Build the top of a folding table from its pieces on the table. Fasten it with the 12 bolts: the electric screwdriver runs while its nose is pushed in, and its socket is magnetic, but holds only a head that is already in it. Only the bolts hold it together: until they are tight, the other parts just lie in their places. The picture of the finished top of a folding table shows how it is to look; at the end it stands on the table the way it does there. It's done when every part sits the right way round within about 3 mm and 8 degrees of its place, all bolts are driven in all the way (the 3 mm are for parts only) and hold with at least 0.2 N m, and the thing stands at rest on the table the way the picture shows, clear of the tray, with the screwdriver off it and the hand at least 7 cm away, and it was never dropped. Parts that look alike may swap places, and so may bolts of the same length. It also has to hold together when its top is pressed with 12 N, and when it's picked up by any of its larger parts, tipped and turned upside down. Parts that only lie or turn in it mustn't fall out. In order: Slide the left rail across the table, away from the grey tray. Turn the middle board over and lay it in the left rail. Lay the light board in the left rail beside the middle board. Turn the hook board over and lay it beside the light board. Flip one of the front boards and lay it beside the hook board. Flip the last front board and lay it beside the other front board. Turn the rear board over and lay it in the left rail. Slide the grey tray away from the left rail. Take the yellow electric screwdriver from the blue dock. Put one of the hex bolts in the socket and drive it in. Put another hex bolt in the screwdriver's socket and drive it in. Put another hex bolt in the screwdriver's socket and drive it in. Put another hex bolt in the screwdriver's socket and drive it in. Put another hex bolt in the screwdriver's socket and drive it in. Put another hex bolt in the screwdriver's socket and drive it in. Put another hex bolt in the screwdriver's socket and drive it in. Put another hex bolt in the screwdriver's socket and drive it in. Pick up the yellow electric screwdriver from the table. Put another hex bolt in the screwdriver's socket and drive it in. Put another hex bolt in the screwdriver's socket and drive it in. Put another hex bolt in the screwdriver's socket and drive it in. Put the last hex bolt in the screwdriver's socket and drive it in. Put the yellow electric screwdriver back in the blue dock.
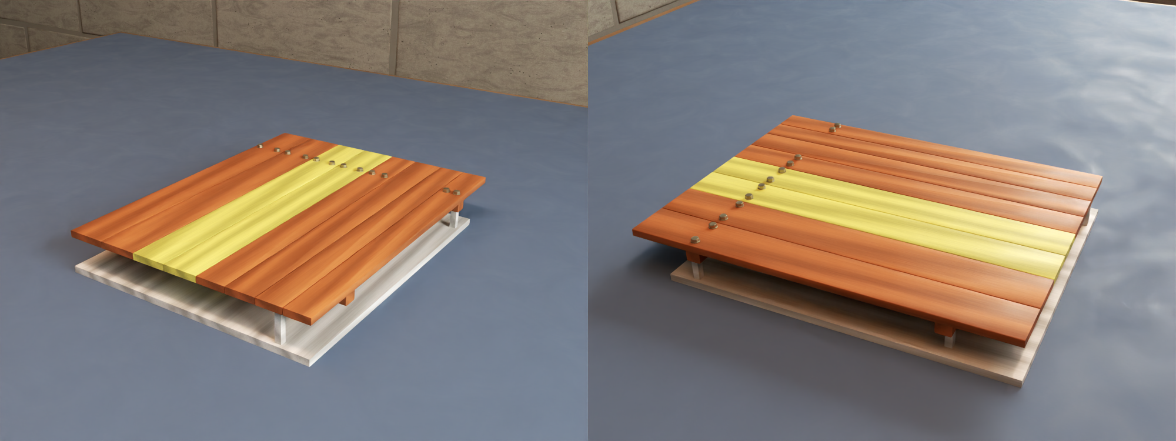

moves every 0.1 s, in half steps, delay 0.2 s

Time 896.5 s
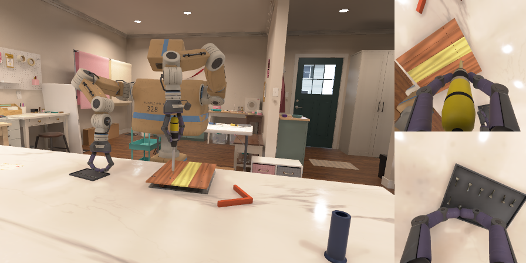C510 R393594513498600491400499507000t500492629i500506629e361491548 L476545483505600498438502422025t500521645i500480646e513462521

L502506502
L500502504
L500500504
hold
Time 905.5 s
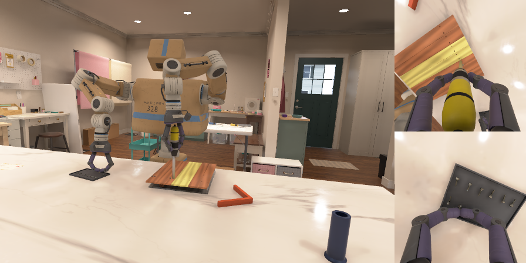C510 R393594513498600491400499507000t500492630i500506630e361491548 L476554483505600498438501422025t500521645i500480646e515471515

L500504502
hold
hold
hold
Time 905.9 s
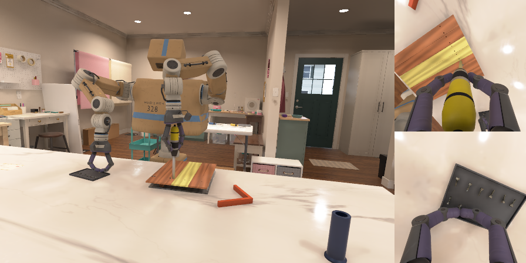C510 R393594513498600491400499507000t500492630i500506630e361491548 L476554483505600498438501422025t500521645i500480646e515471515

hold
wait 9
R500496502500502500500 L502504504
R500492502500512500500
R498486502498528500500 L502502506498500500500
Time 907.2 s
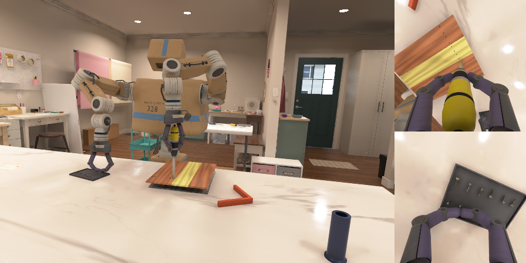C510 R393594513498600491400499507000t500492630i500506630e361491548 L476554483505600498438501422025t500521645i500480646e515471515

R496480504498548500500 L507502508496500502500
R494472506500568500500 L511502511492500507500
R495464508500588500500 L513502517489500509500i500533485
R493458509500604500500 L516502521485500511500
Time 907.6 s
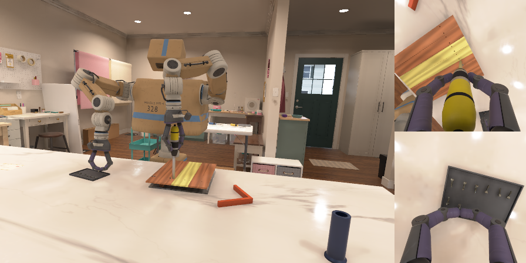C510 R393592512496599491404499527000t500492630i500506630e361491548 L477554483504600497438500422025t500521645i500480646e517470515

R489460509500612500500 L520504525483500515500
R485464511502614500500e506490500 L520506525481500517500
R479470514502614500500e506482502 L520506525483500515500
R475474516500612500500e500480506 L516504521485500513500i500532485
